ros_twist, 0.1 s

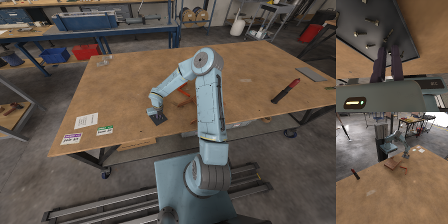R 484 140 16, -7 0 -100, 11 -99 0, 11. Base. Camera 13 170 675, 60 -12 -79, -20 -98 0

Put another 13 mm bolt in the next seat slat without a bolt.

twist: {linear: {x: -0.003, y: 0.010, z: 0.002}, angular: {x: 0.00, y: 0.00, z: 0.00}}
gripper: {position: 0.011}
cmd_vel: {linear: {x: 0.000, y: 0.000}, angular: {z: 0.00}}
